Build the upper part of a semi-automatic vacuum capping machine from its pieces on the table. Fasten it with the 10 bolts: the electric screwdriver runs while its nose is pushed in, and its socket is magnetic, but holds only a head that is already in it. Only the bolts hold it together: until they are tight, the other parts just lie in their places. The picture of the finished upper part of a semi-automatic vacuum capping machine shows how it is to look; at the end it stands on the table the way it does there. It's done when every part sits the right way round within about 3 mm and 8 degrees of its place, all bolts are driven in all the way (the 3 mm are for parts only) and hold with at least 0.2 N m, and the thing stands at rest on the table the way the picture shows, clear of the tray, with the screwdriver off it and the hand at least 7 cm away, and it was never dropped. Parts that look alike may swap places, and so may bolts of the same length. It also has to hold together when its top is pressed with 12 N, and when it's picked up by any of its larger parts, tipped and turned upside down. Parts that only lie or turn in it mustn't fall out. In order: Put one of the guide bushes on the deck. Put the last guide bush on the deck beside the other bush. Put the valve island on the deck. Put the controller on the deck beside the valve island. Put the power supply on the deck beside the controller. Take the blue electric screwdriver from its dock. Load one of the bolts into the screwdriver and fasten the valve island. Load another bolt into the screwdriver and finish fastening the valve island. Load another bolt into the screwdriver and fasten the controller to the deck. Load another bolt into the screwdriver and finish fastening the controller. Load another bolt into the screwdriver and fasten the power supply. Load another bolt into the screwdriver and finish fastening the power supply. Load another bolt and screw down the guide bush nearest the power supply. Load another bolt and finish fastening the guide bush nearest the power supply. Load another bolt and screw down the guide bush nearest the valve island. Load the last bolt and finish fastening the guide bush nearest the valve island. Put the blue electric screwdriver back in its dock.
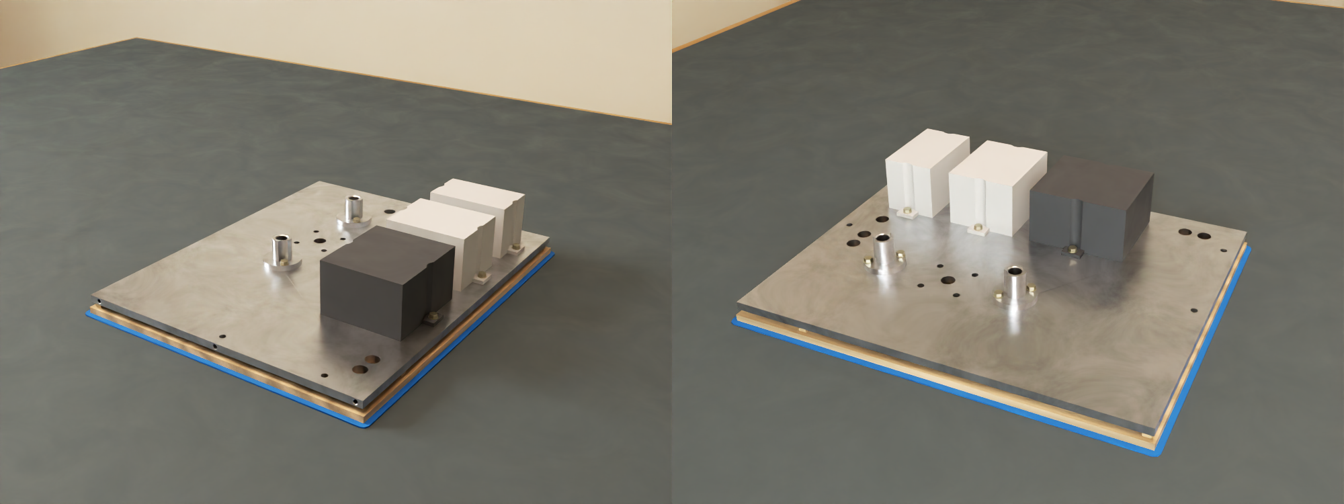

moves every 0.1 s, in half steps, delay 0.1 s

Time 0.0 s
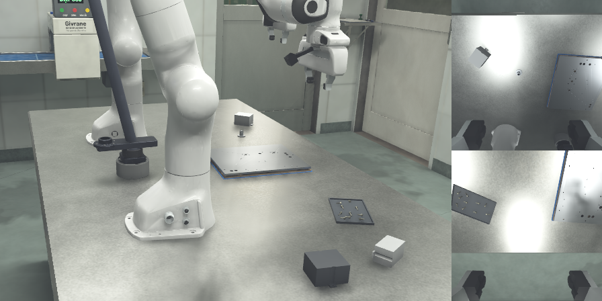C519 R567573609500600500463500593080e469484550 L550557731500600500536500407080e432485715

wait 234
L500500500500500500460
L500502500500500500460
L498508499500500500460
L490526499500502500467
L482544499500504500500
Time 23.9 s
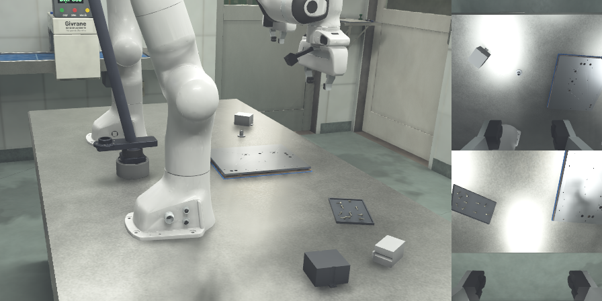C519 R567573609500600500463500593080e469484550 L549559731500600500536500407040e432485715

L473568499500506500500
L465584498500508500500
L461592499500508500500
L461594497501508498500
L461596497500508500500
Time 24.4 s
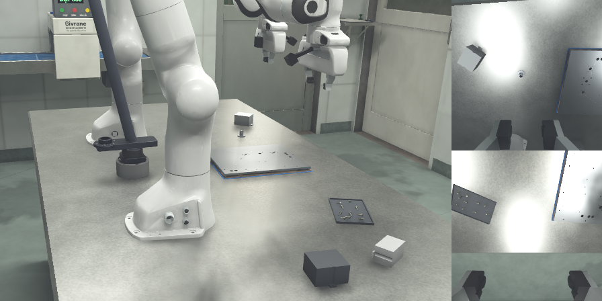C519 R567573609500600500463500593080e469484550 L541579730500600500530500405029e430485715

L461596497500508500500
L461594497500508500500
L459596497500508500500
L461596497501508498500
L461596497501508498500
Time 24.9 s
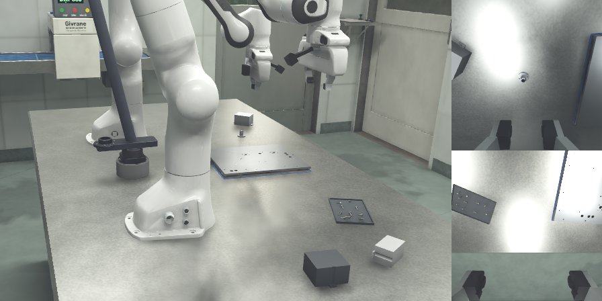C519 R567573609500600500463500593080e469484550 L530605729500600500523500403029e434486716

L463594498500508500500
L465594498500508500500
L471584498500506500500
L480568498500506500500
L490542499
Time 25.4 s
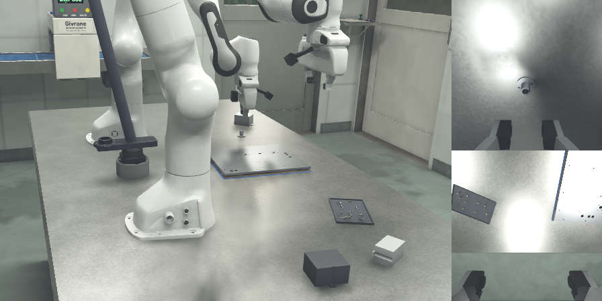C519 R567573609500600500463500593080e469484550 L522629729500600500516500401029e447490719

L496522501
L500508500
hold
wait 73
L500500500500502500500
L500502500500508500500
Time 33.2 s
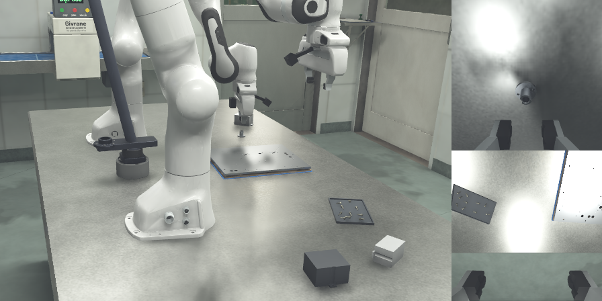C519 R567573609500600500463500593080e469484550 L521634729500600500515500401029e452493720

L500510500500526500500
L500516500500546500500
L498522499500564500500
L498526501501572498500
L498532501500564500500
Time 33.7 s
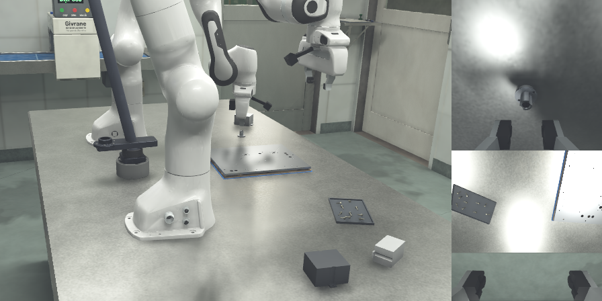C519 R567573609500600500463500593080e469484550 L521637729500600500482500402029e455494722

L499532502500550500500
L500530500500528500500
L498526499500510500500
L500518500
L499510502501500498471
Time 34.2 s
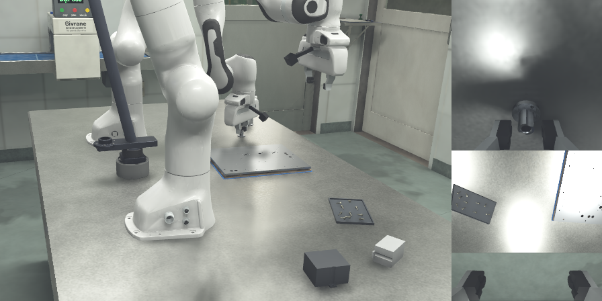C519 R567573609500600500463500593080e469484550 L520645729499600500446500416029e461499726

hold
hold
hold
hold
hold
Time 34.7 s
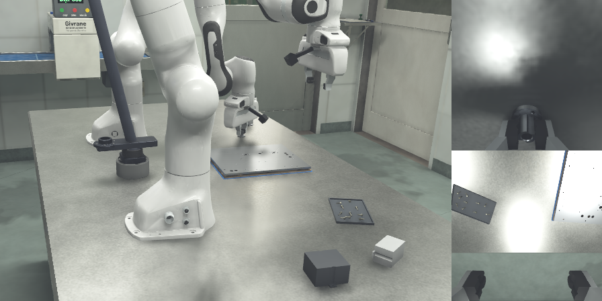C519 R567573609500600500463500593080e469484550 L520646729500600500446501416015e462500726

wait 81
R499502504502498501500 L500498500
R498508514510492503500 L500490500
R494518527517486505500 L501478498
R492526543527480506500 L505466491496498501500
R490530557536472506500 L511458482491494502500
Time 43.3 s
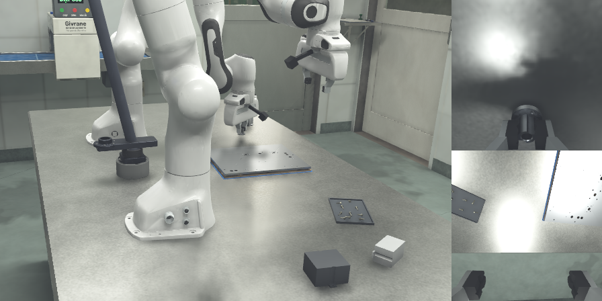C519 R567575614497600509456490589080e471484550 L520643729500600500446500416015e460499726

R488536563540468505500 L524454467485490502500
R487540567545468502500 L536454448481486503500
R489540570546470500500 L541454435476484506500
R491538568546472498500 L545454430472482504500
R489536568547472497500 L549454429469482506500
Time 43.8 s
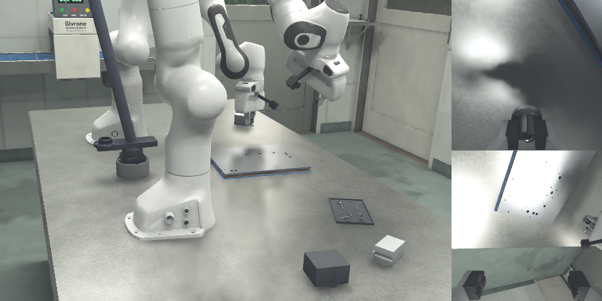C519 R564585631486589544434459563080e482483552 L528631716498599483457484411015e453494726

R490536566548474493500 L550454427469482508500
R490536566548476491500 L550454427471482508500
R490538564548478491500 L550454427471482508500
R490536566551480489500 L550456427470482510500
R490536566551482487500 L549456429470482510500
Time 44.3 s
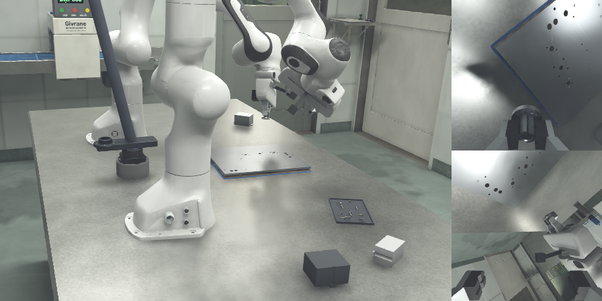C519 R561595649477564573420445523080e497486560 L541618697497590457474458413015e454495726

R491532560547486486500 L549454429470484510500
R492528552541490487500 L547454430471484513500
R494518538529494492500 L543460437473486513500
R496510522518496497500 L536466446476488510500
R499504510509498498500 L525476463483492508500
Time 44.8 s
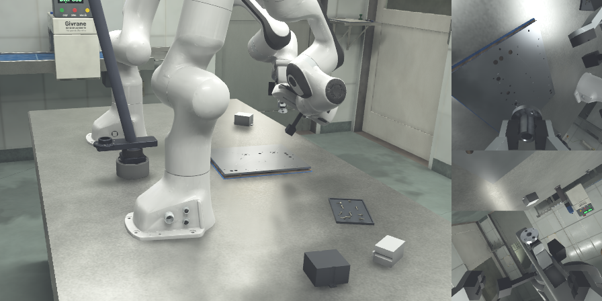C519 R558602663473538589413451494080e512493569 L554606677495575434493434425015e461499728

L514486479491496504500
L507496491496498501500
hold
hold
hold
hold
L500500500
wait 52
R502498494
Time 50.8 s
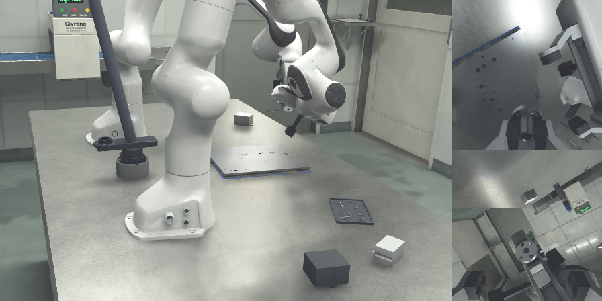C519 R558603663473536589413451494080e512494570 L556604674495572431496431428015e462500729

R504494487498500499500
R509492476494502500500
R512490464483504501500
R517494453474504503500
R518494449464506502500
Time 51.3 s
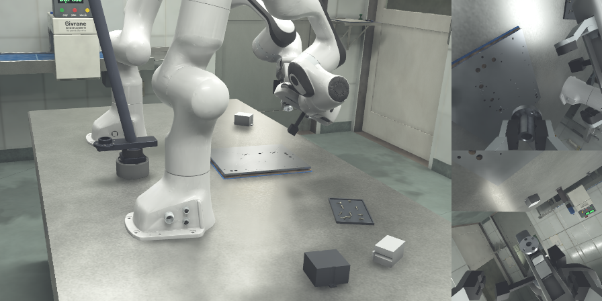C519 R560601657475544586413450499080e510492567 L556604674495572431496431428015e462500729

R519498447458508503500
R519496447454510502500 L500502500501498502500
R522498444454512502500 L498506499505494505500
R522496446455512498500 L496512499509486511500
R522498446455514498500 L493520496515476519500
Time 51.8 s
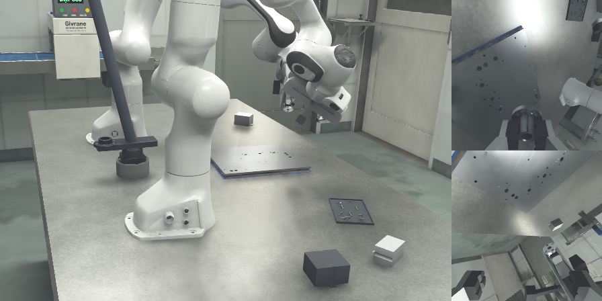C519 R566600642480573566416453527080e501487562 L556605674495574433501433426015e462500728

R522496446453514497500 L489532495523464527500
R522496446454516495500 L489538495529454531500
R520496445456516494500 L487542496533450532500
R520496443456516494500 L487544496533446530500
R522494444456518494500 L487542496532444526500
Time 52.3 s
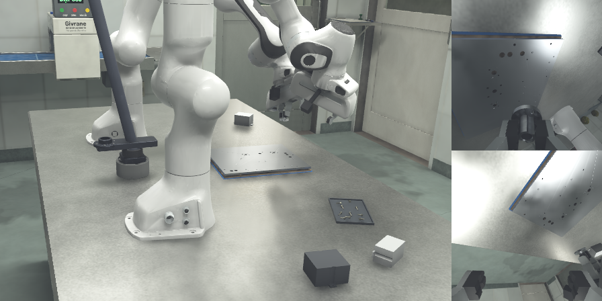C519 R572599627491594533421473555080e495485558 L553614673496586450547458423015e463500721

R519496447458516492500 L487542496531444521500
R517496453463514492500 L487542496532442519500
R515498463471512492500 L487542496532440517500
R508498477483508495500 L487542496532440513500
R505500489490502497500 L487542496530440511500
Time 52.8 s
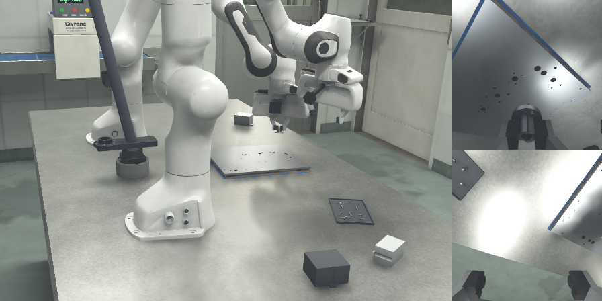C519 R576598615500600502429498570080e494485556 L550626673498597475589490455015e465501710

R501500496 L487542496529442506500
L488540497528448504500
L493538496520460502500
L494536498515474500500
L496528499508488500500
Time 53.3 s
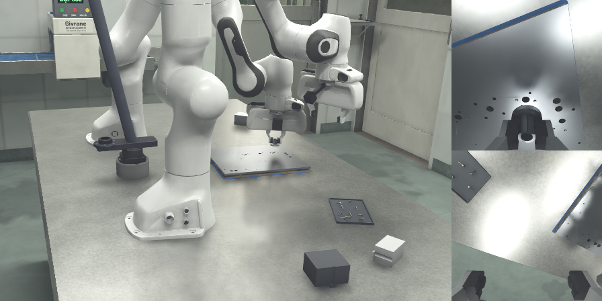C519 R577598614500600500429501570080e494485556 L547637672499600497600501499015e467504697

L499520498502496499500
L502512501
L498508499
hold
L500500500
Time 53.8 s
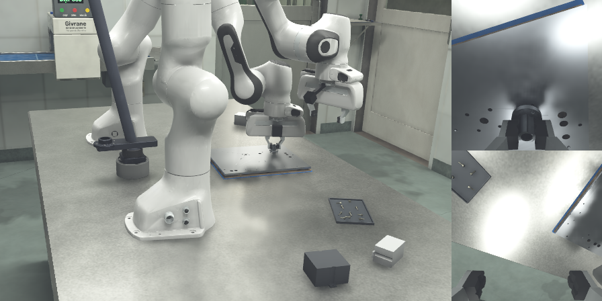C519 R577598614500600500429501570080e494485556 L546641672500600499600500503015e469507694

hold
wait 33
L500502500
L500504500
L500504500
L501502498
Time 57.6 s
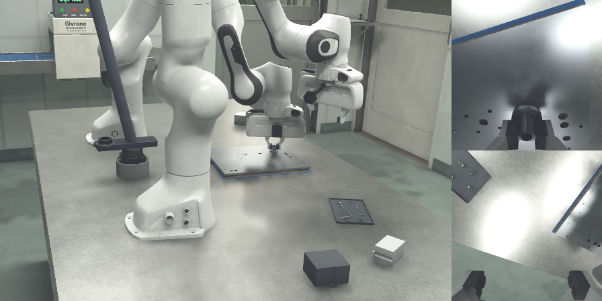C519 R577598614500600500429501570080e494485556 L546641672500600499600500503015e469507694

L501502498
L500502500
hold
L500502500
L500502500
L500502500
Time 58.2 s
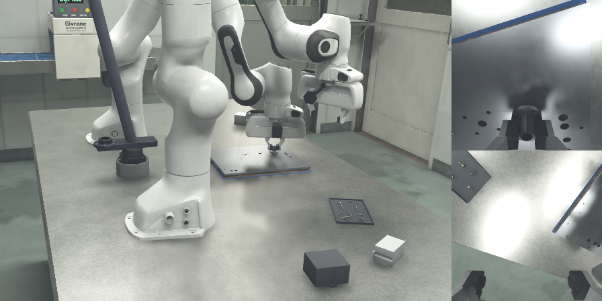C519 R577598614500600500429501570080e494485556 L547642672500600499600500503015e469508694

hold
L500502500
hold
L500502500
hold
L500504500
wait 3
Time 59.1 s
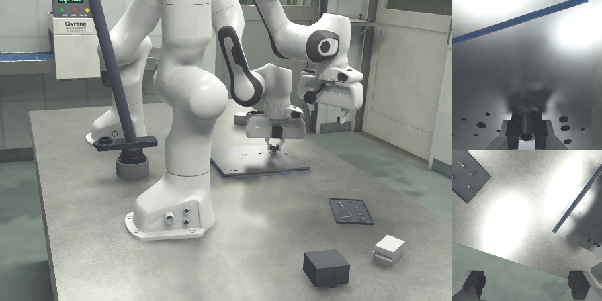C519 R577598614500600500429501570080e494485556 L547642672500600499600500503015e470508694

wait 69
L500502500500500500514
L500502500500500500509
hold
hold
hold
L500498500
L500494500
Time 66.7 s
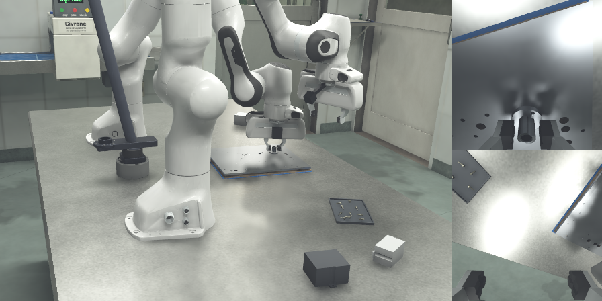C519 R577598614500600500429501570080e494485556 L547642672500600499600500503024e470508693

L500480500
L499466504
L494452513
L483452524499502502505
L470462546
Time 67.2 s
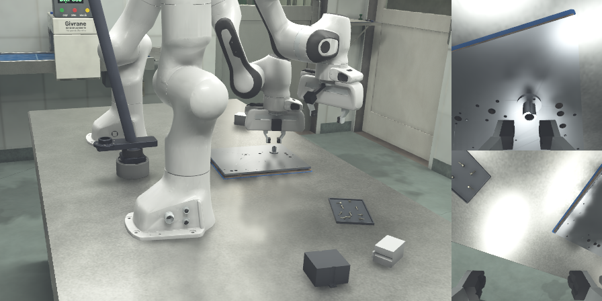C519 R577598614500600500429501570080e494485556 L546634673500600499600500502024e466504695

L459480565502504501500
L451494578502506501500
L446498580500506500500
L443500584499504502500
L444500582499504502500
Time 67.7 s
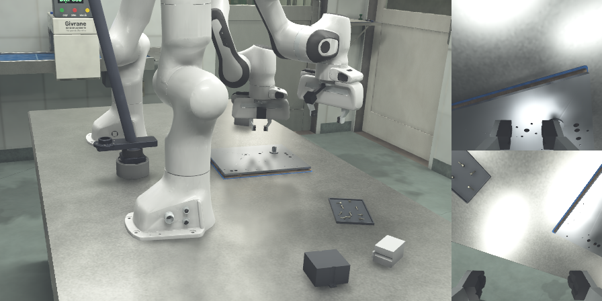C519 R577598614500600500429501570080e494485556 L533630692500600499600500498029e457496703

L445500584500504500500
L445500584502504501500
L445500584501506502500
L445500584
L445498584500504500500
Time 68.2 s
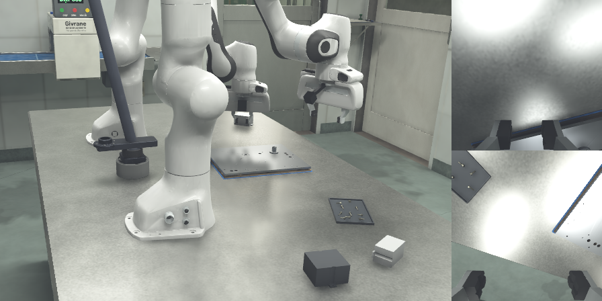C519 R577598614500600500429501570080e494485556 L518630715500600499600500492029e448490711

L445498584502506501500
L445500584
L444502582499504502500
L443500584500504500500
L445500584502504501500
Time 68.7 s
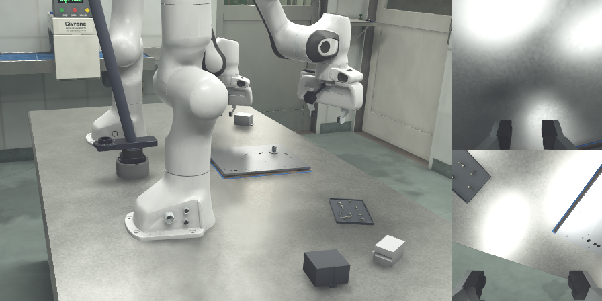C519 R577598614500600500429501570080e494485556 L501630740500600499599499487029e439487719

L445500584502504501500
L444502582501506502500
L440502579
L434502573500504500500
L428500565500504500500
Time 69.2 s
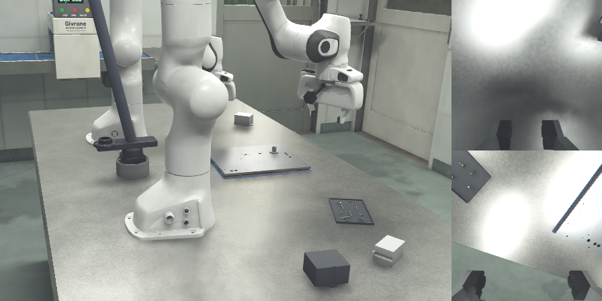C519 R577598614500600500429501570080e494485556 L487630759500600499598500483029e434486724

L424500557502504501500
L420502554502504501500
L416502553502504501500
L414502553502504501500
L416502553500504500500
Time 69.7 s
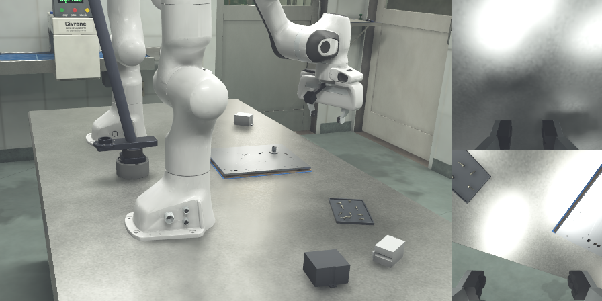C519 R577598614500600500429501570080e494485556 L465630775500600500597500478029e426485728

L416502553500504500500
L416500555501504502500
L416500555501504502500
L416500555502504501500
L416500555502504501500
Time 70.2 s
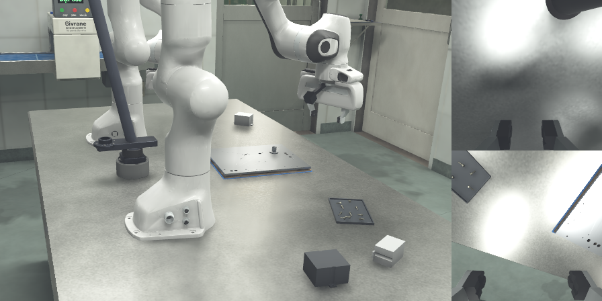C519 R577598614500600500429501570080e494485556 L443630789501600499596499473029e419485731

L415500557501504502500
L413500557499504502500
L414500555499504502500
L416502555501504502500
L418504556502504501500
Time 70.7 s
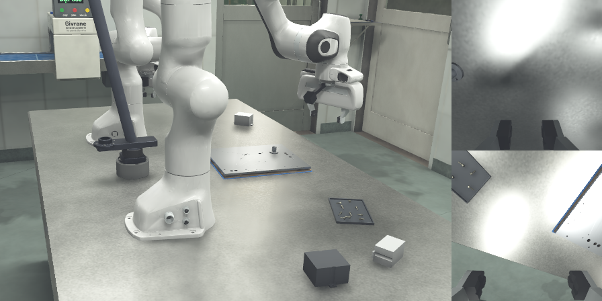C519 R577598614500600500429501570080e494485556 L419629803501600499595499468029e420487736

L420504554502504501500
L426508550501504502500
L443514540
L461520527499502502500
L482516514
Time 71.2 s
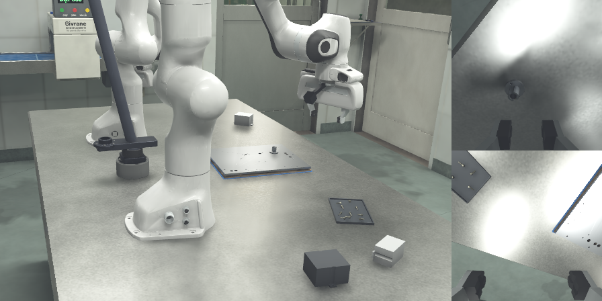C519 R577598614500600500429501570080e494485556 L401632816501600500593499464029e424491748

L495510505
hold
hold
hold
hold
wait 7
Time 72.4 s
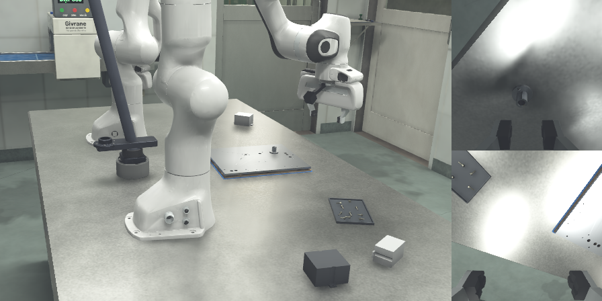C519 R577598614500600500429501570080e494485556 L399634817500600500593500464029e425493751

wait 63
L500500500500500500503
L500500500501502498500
L500502500501506498500
L498504499501520496496
L496508499502538492500
L496510499504556487500
L497512497504568485500
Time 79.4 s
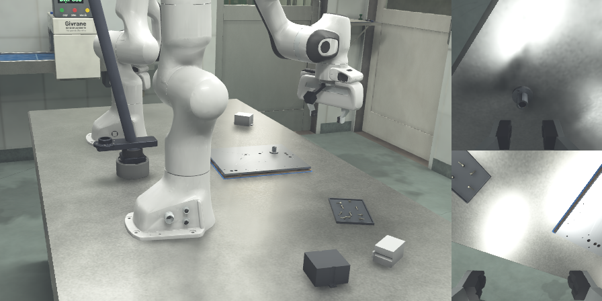C519 R577598614500600500429501570080e494485556 L399635817504600501586497449027e422494752

L495514496507570483500
L494514498511570484500
L494514498513570485500
L494514498515568485500
L497520497512554487500
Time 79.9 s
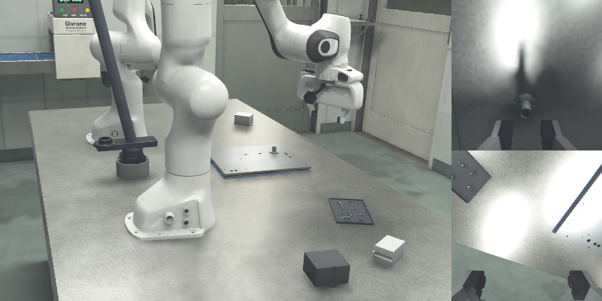C519 R577598614500600500429501570080e494485556 L398638816518598501536494407026e415495756

L501524498509538490500
L504524499506522493500
L504524499
L504516501
L502510501500498500474
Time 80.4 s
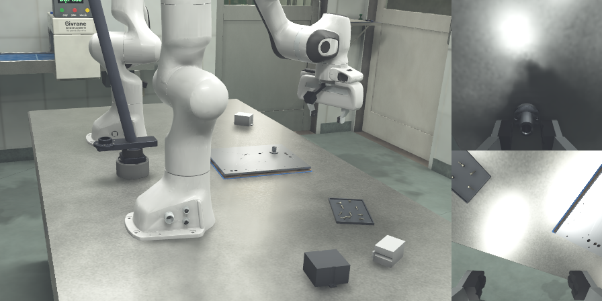C519 R577598614500600500429501570080e494485556 L398644816526596502504500400026e411498761

L499502502500500500500
hold
hold
hold
hold
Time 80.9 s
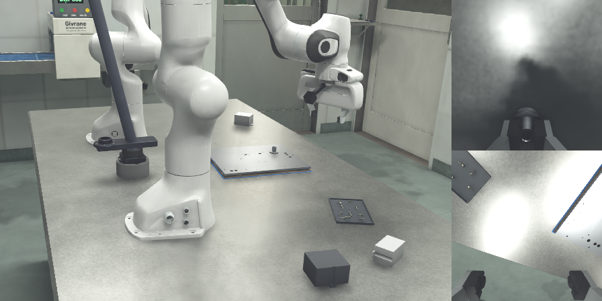C519 R577598614500600500429501570080e494485556 L398645816526596501505500400012e411499762

hold
hold
hold
hold
hold
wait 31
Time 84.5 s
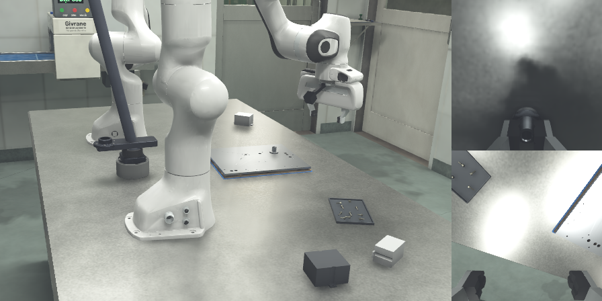C519 R577598614500600500429501570080e494485556 L398645816526596501505500400012e411499762

hold
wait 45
R499500502502500501500 L500498500
R497500510505494504500 L502492499
R491502524511484505500 L502480499
R487504540519474505500 L508470494499502502500
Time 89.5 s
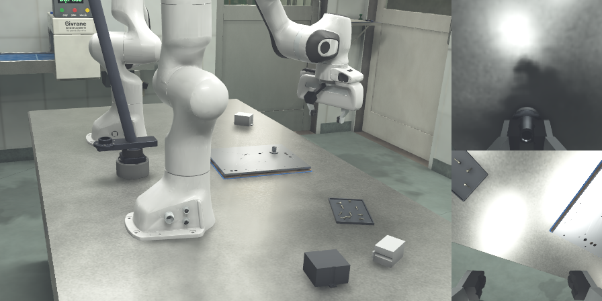C519 R576598616499600502426497568080e494485556 L398644816526596501505500400012e411499761

R480504557529464506500 L519464483498508501500
R477504568536458506500 L536466469496516499500
R476502572541456503500 L553472453494522498500
R476502572541456501500 L567480440492528498500
R475502574542456497500 L575482434492530498500
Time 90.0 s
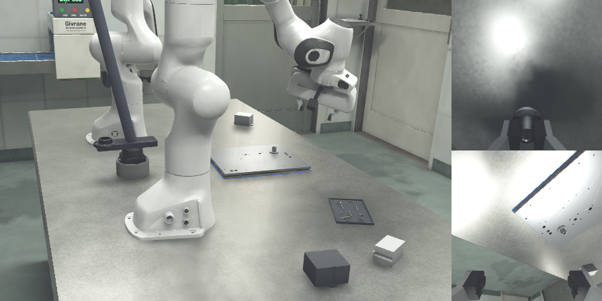C519 R571599632488595530408478533080e496486559 L408636808526596495491497400012e413492750

R475506574543458494500 L575482432493530496500
R476506570546460492500 L577482432491530495500
R476504572546460490500 L577484432491532495500
R477502573547464486500 L577486432491532493500
R479502569546468486500 L575484432492530492500
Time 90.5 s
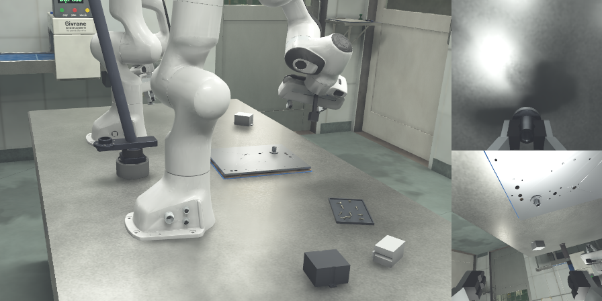C519 R564600652477577559403482485080e502488565 L428631789525595481463491407012e417486736

R481502561541474487500 L575484432492530492500
R485502548534480489500 L575484434492530492500
R490500528523488492500 L575484434490530491500
R495500511511494497500 L575484434491530489500
R499498504 L575484432491530489500
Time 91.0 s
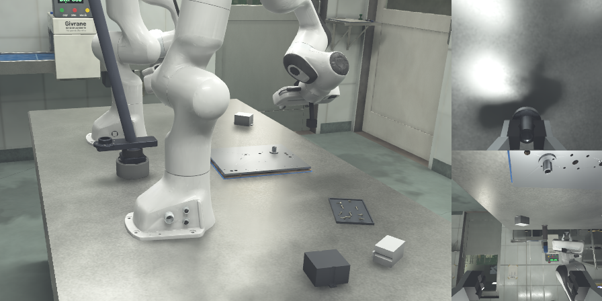C519 R560601664471560574407500464080e508492569 L448627771524591467438489422012e419484724

L575482432491528487500
L575484434491528487500
L575484434490528485500
L577484432490528485500
L578484430490528485500
